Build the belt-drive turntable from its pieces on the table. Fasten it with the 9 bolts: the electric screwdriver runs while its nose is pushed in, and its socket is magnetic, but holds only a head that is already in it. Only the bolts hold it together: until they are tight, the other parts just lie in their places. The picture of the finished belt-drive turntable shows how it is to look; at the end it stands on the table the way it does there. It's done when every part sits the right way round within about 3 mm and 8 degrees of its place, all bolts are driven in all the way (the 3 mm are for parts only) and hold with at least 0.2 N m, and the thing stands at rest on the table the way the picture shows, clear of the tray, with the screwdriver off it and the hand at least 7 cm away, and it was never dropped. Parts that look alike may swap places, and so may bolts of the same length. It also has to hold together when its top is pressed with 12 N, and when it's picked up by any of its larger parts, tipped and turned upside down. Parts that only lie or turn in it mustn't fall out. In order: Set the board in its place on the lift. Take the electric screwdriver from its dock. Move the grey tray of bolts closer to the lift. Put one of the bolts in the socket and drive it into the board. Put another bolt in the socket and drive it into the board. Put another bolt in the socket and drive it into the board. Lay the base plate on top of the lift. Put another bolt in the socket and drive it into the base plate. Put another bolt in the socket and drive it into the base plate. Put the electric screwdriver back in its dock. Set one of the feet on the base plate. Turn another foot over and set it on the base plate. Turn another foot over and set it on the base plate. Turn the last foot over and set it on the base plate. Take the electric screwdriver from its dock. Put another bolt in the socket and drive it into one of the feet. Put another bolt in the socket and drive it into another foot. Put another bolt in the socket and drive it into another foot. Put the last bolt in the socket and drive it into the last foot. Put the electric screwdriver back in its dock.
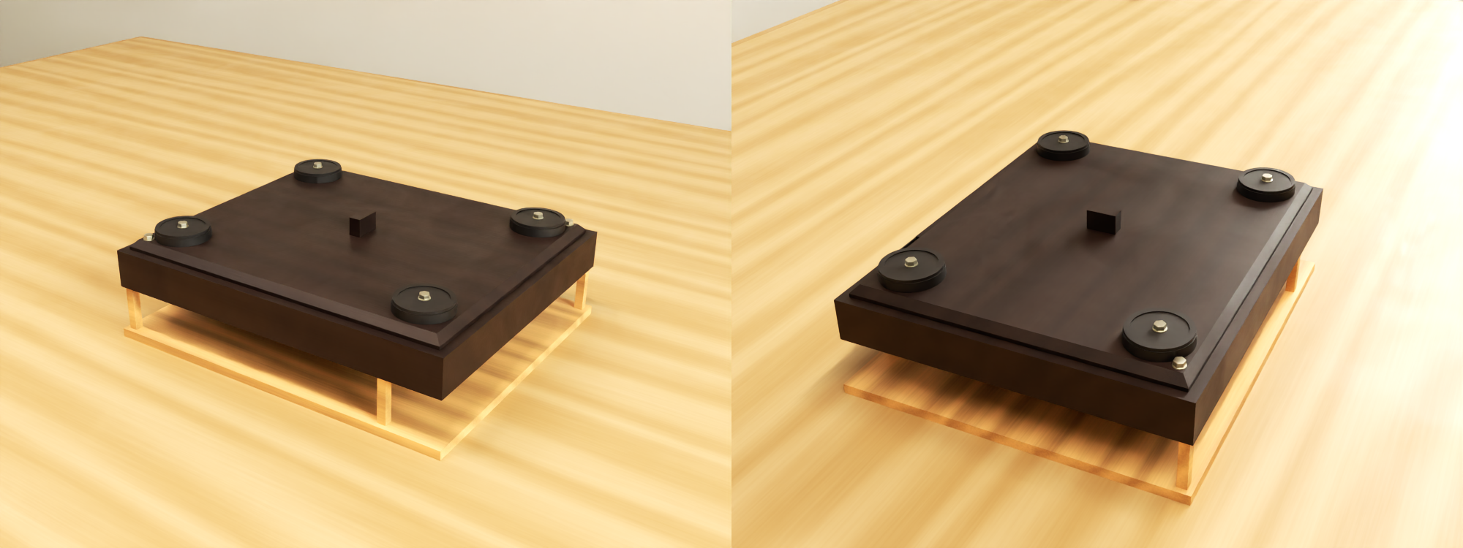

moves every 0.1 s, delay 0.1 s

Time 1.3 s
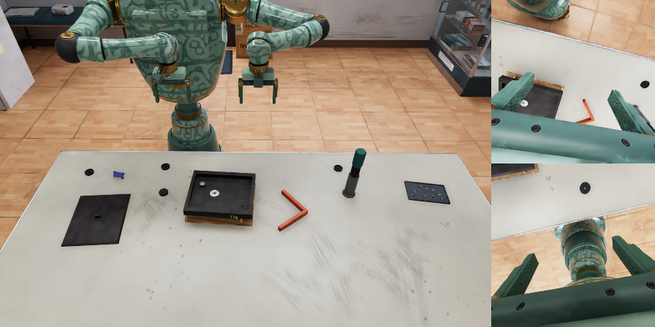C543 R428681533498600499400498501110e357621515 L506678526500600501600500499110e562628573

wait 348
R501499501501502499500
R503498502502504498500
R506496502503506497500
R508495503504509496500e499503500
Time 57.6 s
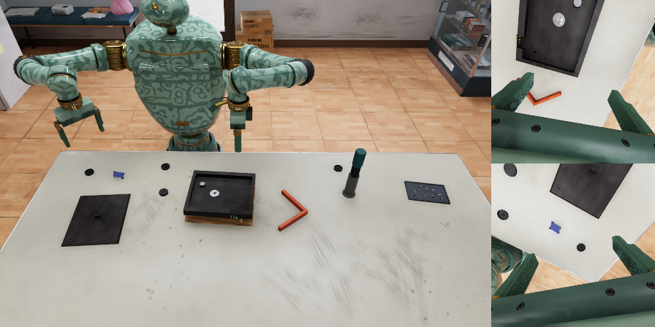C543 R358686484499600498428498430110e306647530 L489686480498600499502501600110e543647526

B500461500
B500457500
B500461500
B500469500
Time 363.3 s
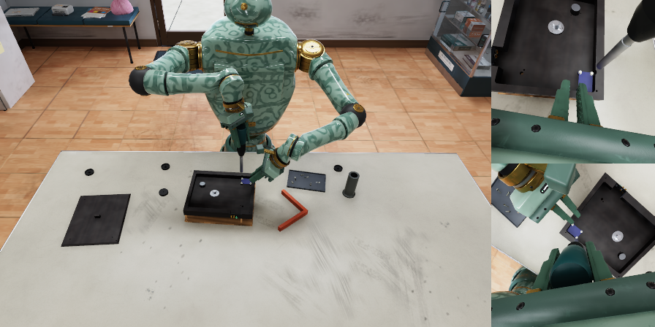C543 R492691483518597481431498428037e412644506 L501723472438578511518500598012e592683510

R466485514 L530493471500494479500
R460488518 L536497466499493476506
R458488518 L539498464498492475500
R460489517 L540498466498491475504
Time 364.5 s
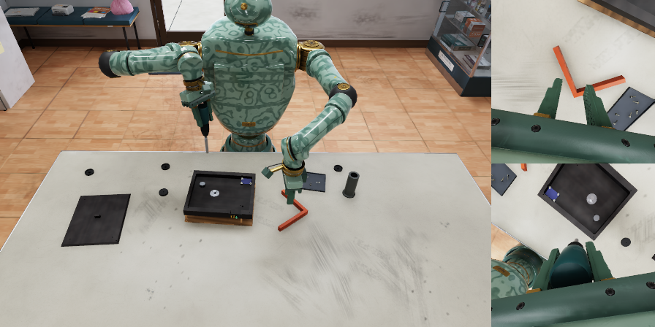C543 R460681497518597481431499428037e382640526 L531719444499600499494500600033e576657500

hold
L500500501500500500500
hold
hold
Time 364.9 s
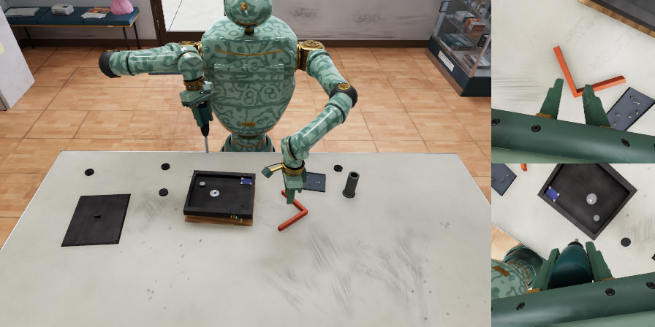C543 R460681497518597481431499428037e382640526 L531719444499600499494501600030e576657500

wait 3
B500499500
B500495500
B500490500
B500484500
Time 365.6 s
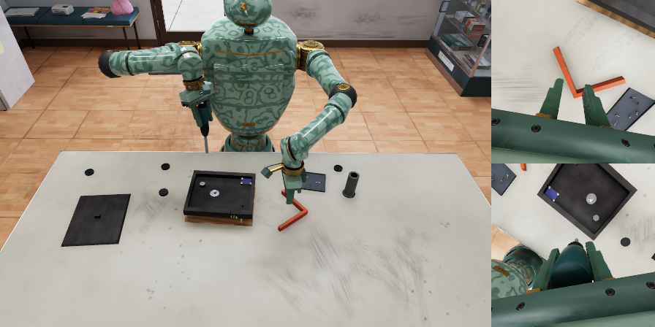C543 R460681497518597481431498428037e381640526 L530720444499600499494501600030e575657500

B500479500
B500474500
B499468500
B499463500
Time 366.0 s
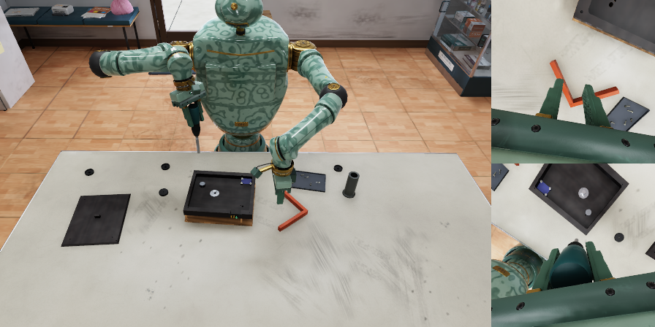C543 R451681497518597481431498428037e373640527 L521720444499600499494501600030e566657500

L499498501 B500459500
B500456500
R500499500 B499452500
B499448500
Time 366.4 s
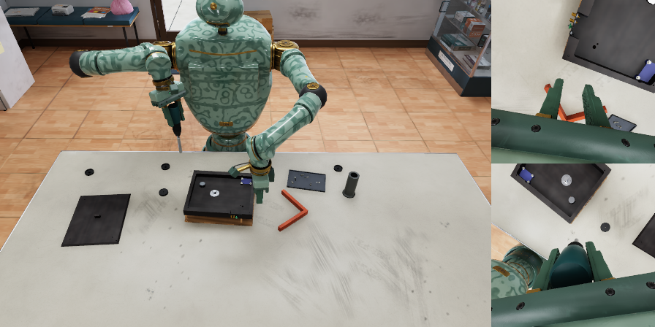C543 R433681497518597481431499428037e355640527 L503719444499600499494501600030e549657501

B500444500
B500442500
B499439500
B499438500
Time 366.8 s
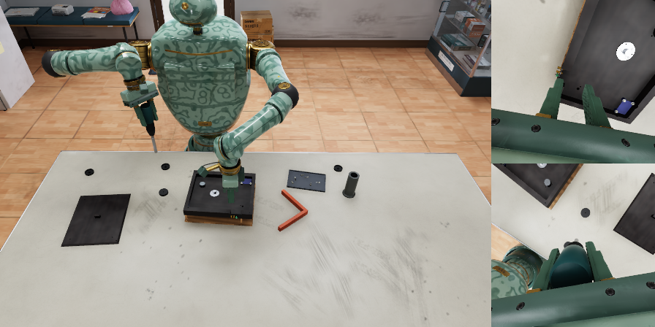C543 R409681498518597481431499428037e331640527 L479719445499600499494501600030e525657501

B499437500
B500436500
B500435500
B499435500
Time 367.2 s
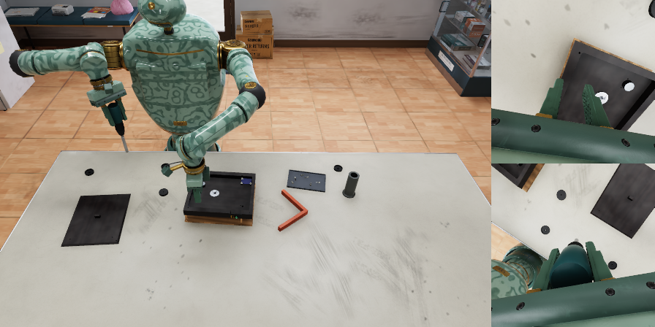C543 R381681498518597481431499428037e303640528 L452719446499600499494501600030e497657502

B499436500
B499437499
B499438500
B500441500
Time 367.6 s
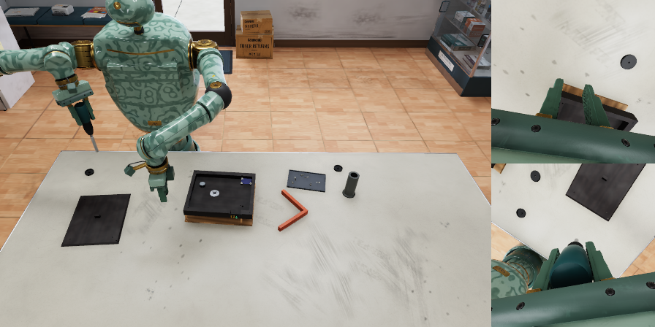C543 R353681499518597481431499428037e275640529 L424719446499600499494501600030e469657503

B500442500
B499446500
B499449500
B500453500
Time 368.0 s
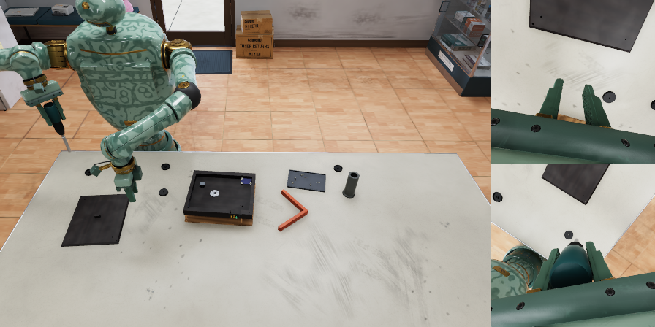C543 R328681500518597481431499428037e250640529 L398719447499600499494501600030e444657503

B500456500
B499461500
B499466500
B500470500
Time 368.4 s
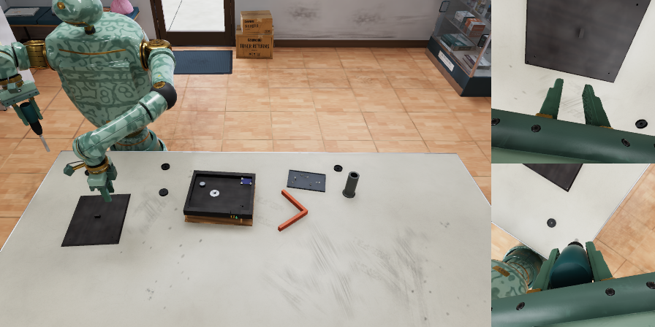C543 R308681500518597481431499428037e231640530 L379719447500600499494501600030e425657504

B500475500
B500480500
B500487500
B500492500
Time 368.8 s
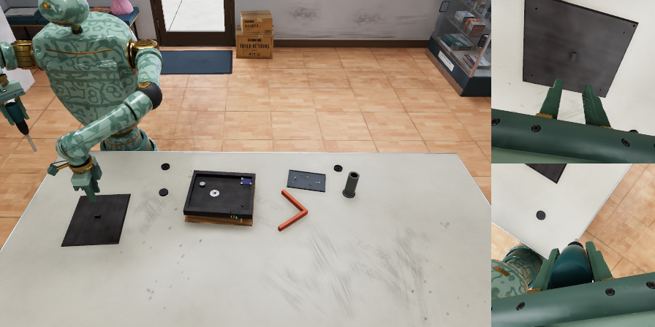C543 R297681500518597481431499428037e220640530 L368719447500600499494501600030e413657504

hold
hold
hold
hold
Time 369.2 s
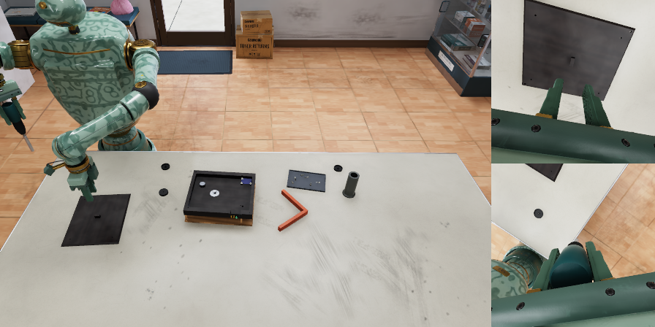C543 R295681500518597481431499428037e217640530 L366719447499600499494501600030e411657504

hold
hold
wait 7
L497503498
L495507496
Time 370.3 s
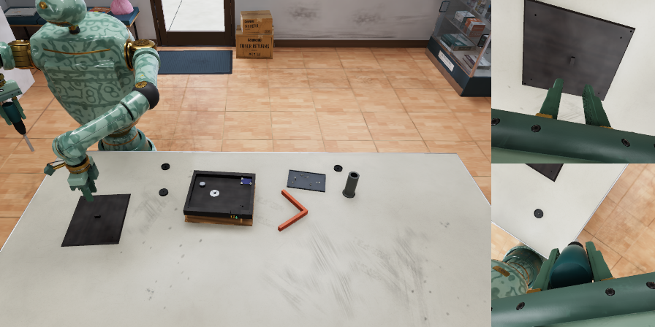C543 R296681500518597481431499428037e218640530 L366719447499600499494501600030e411657504

L494516496
L495524497
L497523499
L499515499
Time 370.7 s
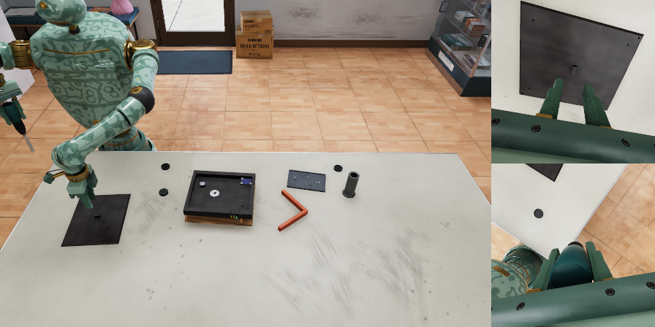C543 R296681500518597481431499428037e218640530 L363728446499600499494501600030e407661503

L500508500
hold
hold
hold
hold
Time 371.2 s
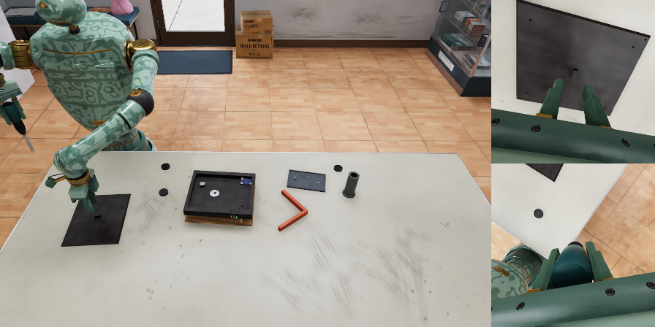C543 R296681500518597481431499428037e218640530 L363731445499600499494501600030e406664503

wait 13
L500501501500500500503
L500505501
L500512501500500500489
L501519502
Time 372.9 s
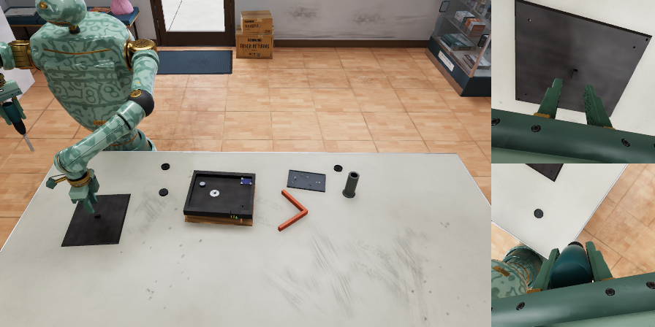C543 R296681500518597481431499428037e218640530 L363733445499600499494501600033e406665503

L501523502500500500496
L500521501
L500517501
L500513501
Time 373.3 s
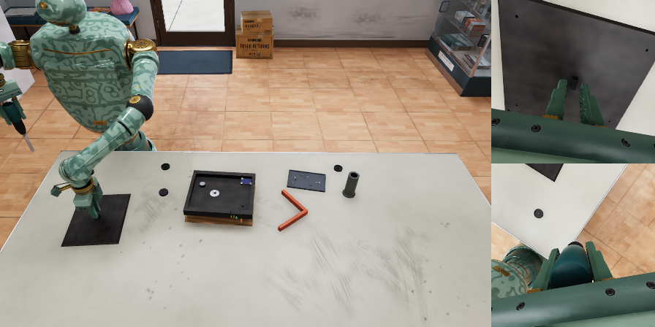C543 R296681500518597481431499428037e218640530 L364742446499600500494500600020e404670504

L500509501
L500504501
hold
hold
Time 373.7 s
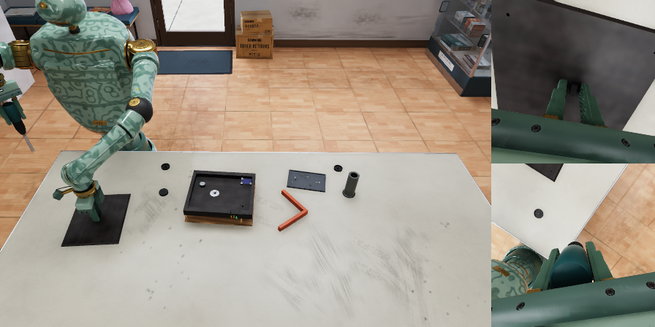C543 R296681500518597481431499428037e218640530 L363746446499600499495501600020e403673504

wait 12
L500499500500500500480
hold
hold
hold
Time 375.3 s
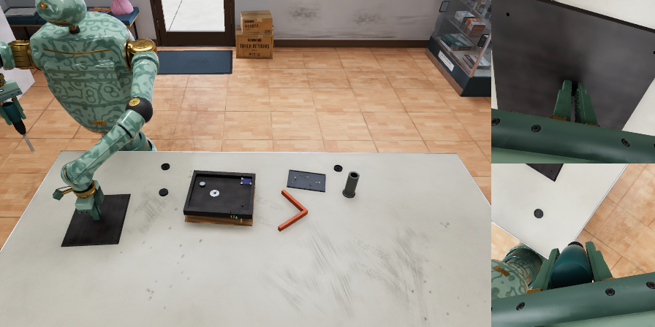C543 R296681500518597481431499428037e218640530 L363746446499600499494501600007e403673504

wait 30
L500498501
L500493501
L500485500
L501475501500499500500
L505470502500498500500
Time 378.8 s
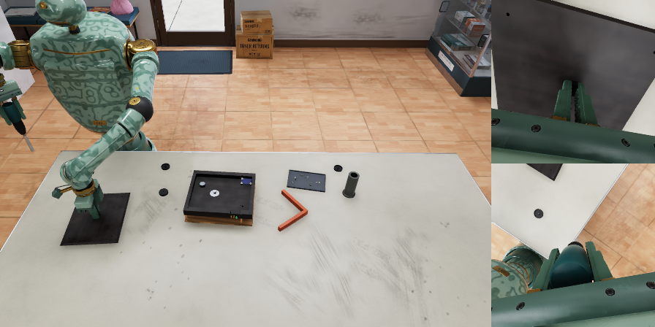C543 R296681500518597481431499428037e218640530 L364743446499600499494501600007e404671504

L517470504500494500500
L530475507500489500500
L541483508500485500500
L547490508500482500500
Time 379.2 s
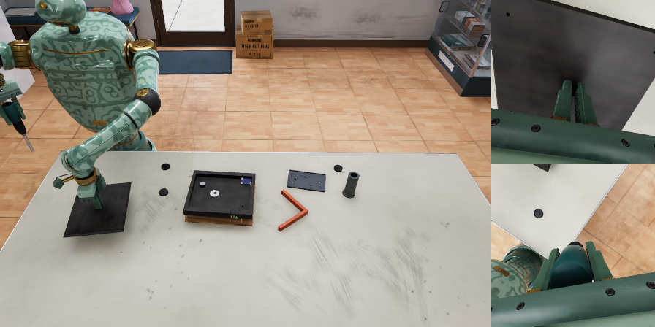C543 R295681500518597481431499428037e218640530 L370731447500600499485501599007e414664505

L549493509500481500500
L549493509501482500500
L549493510501482500500
L549493510500482500500
